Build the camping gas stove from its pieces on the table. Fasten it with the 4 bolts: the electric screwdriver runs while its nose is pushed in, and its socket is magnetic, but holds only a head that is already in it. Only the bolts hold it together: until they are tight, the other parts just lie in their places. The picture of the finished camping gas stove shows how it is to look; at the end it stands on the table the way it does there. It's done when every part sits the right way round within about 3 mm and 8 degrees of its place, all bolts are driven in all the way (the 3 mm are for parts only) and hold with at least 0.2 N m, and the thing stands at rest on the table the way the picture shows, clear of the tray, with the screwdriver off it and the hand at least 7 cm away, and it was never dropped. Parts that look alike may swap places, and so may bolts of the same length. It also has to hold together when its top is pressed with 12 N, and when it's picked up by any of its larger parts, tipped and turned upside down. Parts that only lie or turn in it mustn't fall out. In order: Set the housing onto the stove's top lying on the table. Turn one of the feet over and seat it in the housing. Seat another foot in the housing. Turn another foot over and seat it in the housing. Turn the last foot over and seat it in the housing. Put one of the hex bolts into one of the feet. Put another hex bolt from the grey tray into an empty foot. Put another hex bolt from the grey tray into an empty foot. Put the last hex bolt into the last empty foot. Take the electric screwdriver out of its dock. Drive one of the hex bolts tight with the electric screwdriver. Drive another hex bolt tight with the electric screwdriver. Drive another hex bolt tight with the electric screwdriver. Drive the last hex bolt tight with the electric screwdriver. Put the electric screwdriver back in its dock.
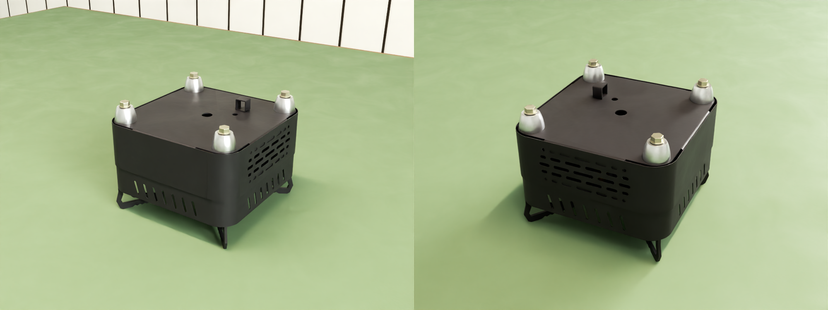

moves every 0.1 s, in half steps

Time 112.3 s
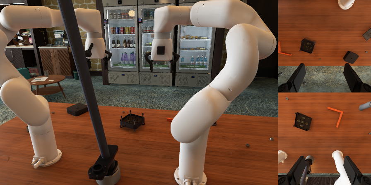C519 R530552480500600500598500479089e579509388 L446550498500600500402500520089e370507427

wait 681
R501502498500500500460 L499502502500500500460
R506506497500504500460 L494506506500496500460
R516512496499508497460 L489514512500492500460
R529522489499514495460 L480526523500488500460
R540534484498520492460 L471536530500484500460
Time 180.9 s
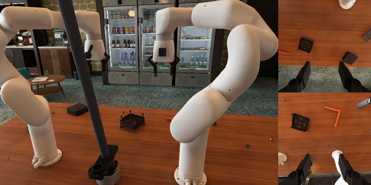C519 R534555478502600500596498473064e580510386 L443553501500600500401500514064e369507427

R553544480499526490462 L461546540500478500462
R564550477497530489500 L452554546500472500500
R570554476498534487500 L449562551500470500500
R572554475499534486500 L449562551501470498500
R573552473499534486500 L448564553500470500500
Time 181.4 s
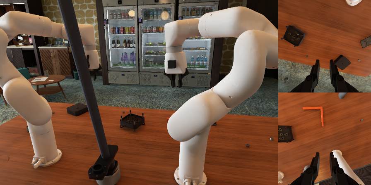C519 R551569472512599496584487447026e581514376 L431568513500600500401500489026e370506426

R576550473499534486500 L447564555502470501500
R577550471500534484500 L448566553502470501500
R574548469502534485500 L448562553503470499500
R574548469503534483500 L450566554501468498500
R574548469505532484500 L450564554501468498500
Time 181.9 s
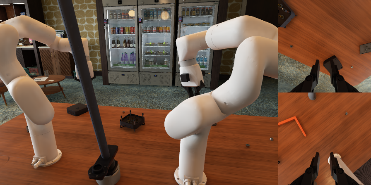C519 R572582464524597491560478423026e578517366 L417586528500600500408500461026e377504432

R570548467505532484500e487516467 L451562552502470501500
R574550464506534482500 L450564554502470501500
R574552464506532482500 L449564556503470499500
R572550468506532482500 L449562556503470499500
R570552467508532482500 L450562554502470501500
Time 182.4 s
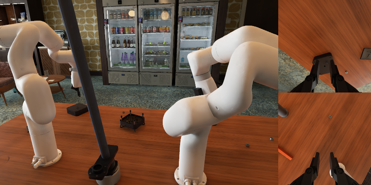C519 R592596455534593486530475408026e572520359 L403603543500600500423500437026e390504445

R571552470509530480500 L451562552502470501500
R572554475509530480500 L453560549503472499500
R571554481510530483500e479476527 L458558545503476499500
R575556486511530481500 L466558538503480499500
R577554494512528479500 L477552528500484500500
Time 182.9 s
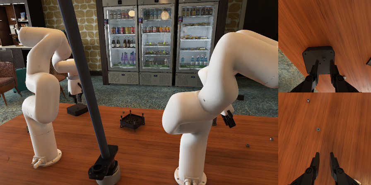C519 R612611449545587481497481402026e565514364 L391620555500600500441500420026e402509462

R575552502512528479500 L487540518500490500500
R578550506514528480500 L495530509
R574550508514526480500 L498520503
R567548509513522482500 L500512500
R555548509511516485500
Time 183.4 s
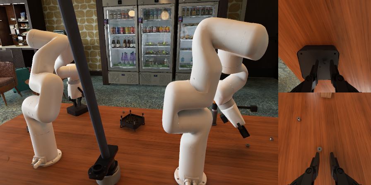C519 R631625450554581477469494405026e563504396 L389627558500600500444500417026e405513468

R542544508509512489500
R526538506507508492500
R516528505505504496500
R509518505
R502512504
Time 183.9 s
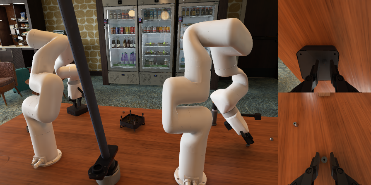C519 R638634451557579477462500407026e562506418 L389627557500600500444500417026e405513468

hold
R500502500
hold
R500500500
hold
L500502500
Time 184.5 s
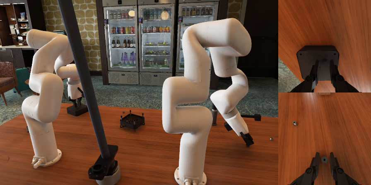C519 R638635451557579477463500407026e561506419 L389627558500600500444500417026e405513468

hold
hold
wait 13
L500504500
L500508500
L500514500502500501500
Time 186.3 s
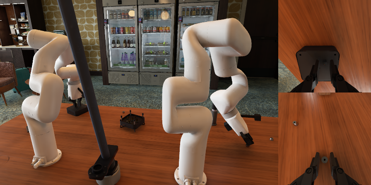C519 R638635451557579477463500407026e561506419 L389629557500600500444500417026e405513469

L499516502
L500514500
L500508500
L500504500
hold
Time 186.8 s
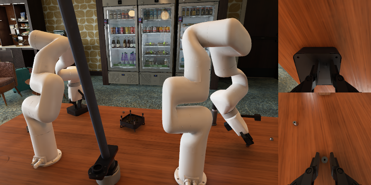C519 R638635451557579477463500407026e561506419 L389631558500600501444500417026e406514470

hold
L500500500500498500474
hold
L500500500500500500500
hold
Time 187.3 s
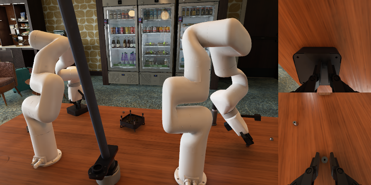C519 R638635451557579477463500407026e561506419 L389632558500600501445500417010e406514470

hold
hold
hold
hold
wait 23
L500498500
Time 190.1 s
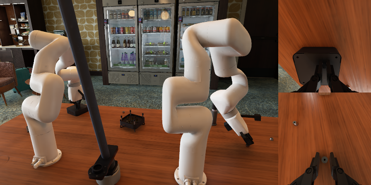C519 R638635451557579477463500407026e561506419 L389632558500600501445500417009e406514470

L500492500
L500484500
L501472503
L504466500500496500500e499490481
L511462497500490500500
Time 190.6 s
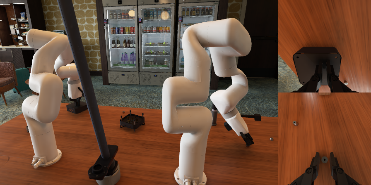C519 R638635451557579477463500407026e561506419 L390626557500600501447500415009e405512468

L517466491500484500500
L522472490500478500500
L531482486498472499500
L537488484499468502500
L537490484499464502500
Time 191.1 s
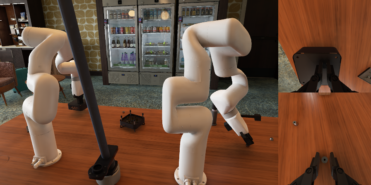C519 R638635451557579477463500407026e561506419 L397620554499600500469500405009e404509461

L539492485500464500500
L540490486500464500500
L540492484498466499500
L538492483498466499500
L537490484500464500500
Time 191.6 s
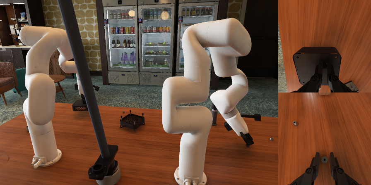C519 R638635451557579477463500407026e561506419 L408618550500600499503499400009e404508457

L540490484500464500500
L539494481499466502500
L538492483499464502500
L537492484498464499500
L539490485498464499500
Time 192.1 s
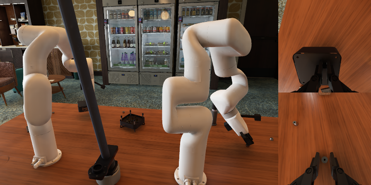C519 R638635451557579477463500407026e561506419 L419616545500600498537498407009e403507453

L540490484499466502500
L541490485499466502500
L538494483499464502500
L538492483500464500500
L540492484499464502500
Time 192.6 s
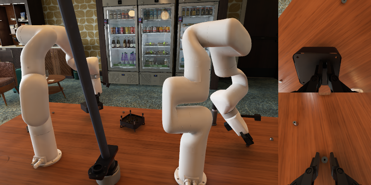C519 R638635451557579477463500407026e561506419 L429614541500600497566498425009e402506451

L537492484499464502500
L540492484499466502500
L537492484499466502500
L540492484499464502500
L538492483499464502500
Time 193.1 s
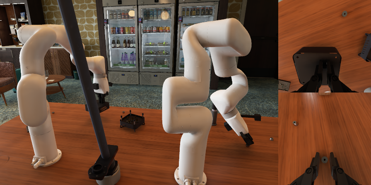C519 R638635451557579477463500407026e561506419 L440612537499600496588499452009e403506449

L537490484499464502500e509500492
L540490484500464500500
L540492484499464502500
L537492484497464501500
L540492484497466501500
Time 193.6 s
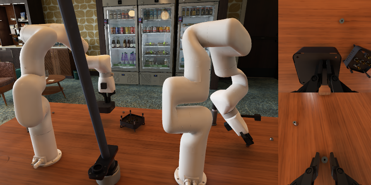C519 R638635451557579477463500407026e561506419 L450610532500600495599499485009e405506448

L539492485499464502500
L540492484499466502500
L537492484499466502500
L537492484499464502500
L538492483498464503500
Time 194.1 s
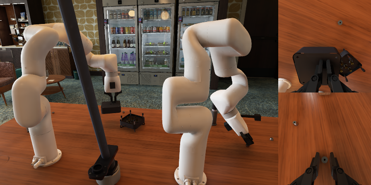C519 R638635451557579477463500407026e561506419 L461608528501600494598500519009e407506447

L538490483499464502500
L541490482497464501500
L541492482497466501500
L540492484498466503500
L539490485499464502500
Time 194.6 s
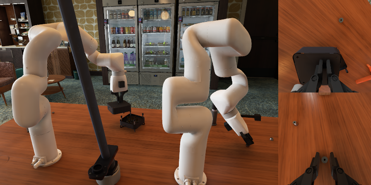C519 R638635451557579477463500407026e561506419 L471606523501600493586503551009e411507446

L540490484499464502500
L536492486499464502500
L539494481498464503500e524506491
L537494484499466502500
L533498487499470502500
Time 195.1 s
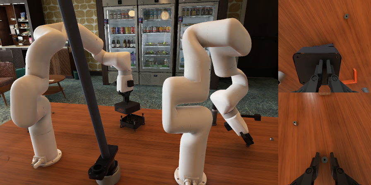C519 R638635451557579477463500407026e561506419 L481604519501600493564504576009e416508445

L528504488497474501500
L521512487497480501500
L515514495500486500500
L510512499500492500500
L503512499
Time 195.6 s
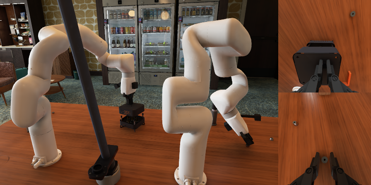C519 R638635451557579477463500407026e561506419 L486608517501600492553506585009e420510444

L500510500
hold
hold
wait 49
L500500500
L500504500
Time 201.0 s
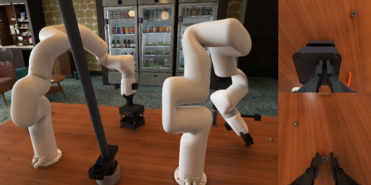C519 R638635451557579477463500407026e561506419 L486609517502600492553506585009e421510444

L500508500
L500510500
L500508500
L500510500
L499510502
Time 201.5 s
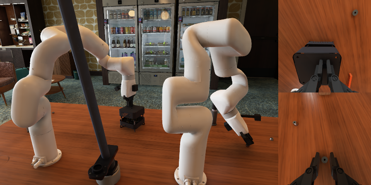C519 R638635451557579477463500407026e561506419 L486612517502600492553506585009e422511445

L499512502
L499510502499498497500
L500510500
L500510500500500500500
L500510500
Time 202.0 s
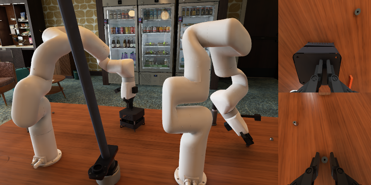C519 R638635451557579477463500407026e561506419 L486615517502600492552506585009e424512445

L500510500
L500510500
L501510498
L500510500
L500508500
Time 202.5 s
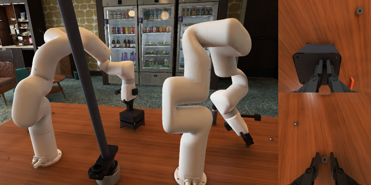C519 R638635451557579477463500407026e561506419 L486618517502600492552506585009e425512445

L501506498
L501504498
L500502496
L500500496
L500498496503500499500
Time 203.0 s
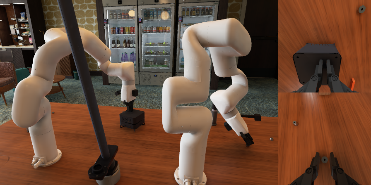C519 R638635451557579477463500407026e561506419 L486619517502600493552505585009e425512445

L500500496504500500500
L502500497504500500500
L502502497503500502500
L500502496503500502500
L499504497504500500500
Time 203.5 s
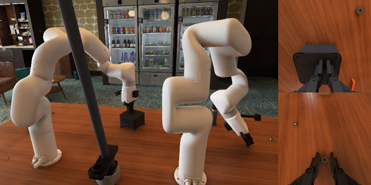C519 R638635451557579477463500407026e561506419 L486620516501600498552501585009e425512444

L500504500
L500504500502500501500
L500504500
hold
hold
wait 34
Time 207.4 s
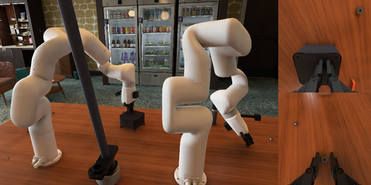C519 R638635451557579477463500407026e561506419 L486621516501600499552500585009e425512443

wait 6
L500502500500500500517
hold
hold
hold
hold
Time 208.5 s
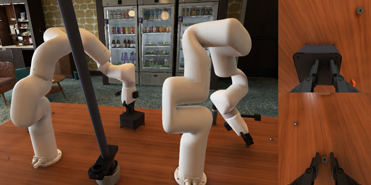C519 R638635451557579477463500407026e561506419 L486621516501600499552500585026e425512443

hold
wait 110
R500502500
R500504500
R502508501
R503512499
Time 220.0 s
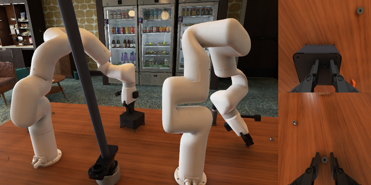C519 R638636451557579477462500407026e561506421 L486621516501600499552500585026e425512443

R501514498
R501512498
R499508502
hold
hold
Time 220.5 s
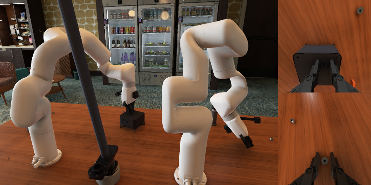C519 R638639451557579477463500407026e561508425 L486621516501600499552500585026e425512443

R500500500500500500485
hold
hold
hold
hold
hold
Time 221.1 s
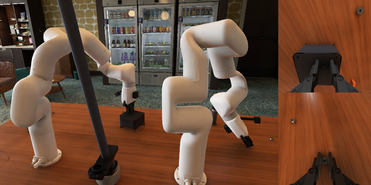C519 R638639451557579477463500407017e561508425 L486621516501600499552500585026e425512443

hold
R501500498500500500490
hold
hold
hold
hold
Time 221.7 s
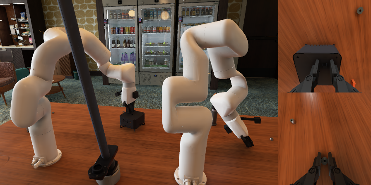C519 R638639451557579477463500407017e561508425 L486621516501600499552500585026e425512443

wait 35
R500498500 L500500500
R500492500 L500494500
R499486502 L500486500
R494476503499502502500 L500474500499502497500
R484468504497502505500 L499468497499502495500
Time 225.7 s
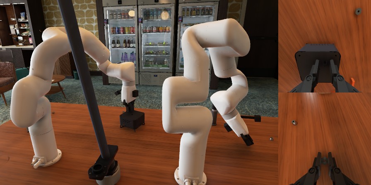C519 R637635451557579477462500407017e561506420 L486618516501600499553500585026e423511443

R467462509496504511500 L496464495497504489500
R449464512494506518500 L495464493497506485500
R432466521495506525500 L493466489497506477500
R418470526494508531500 L491468483497508470500
R409472533492510534500 L488472484496510467500
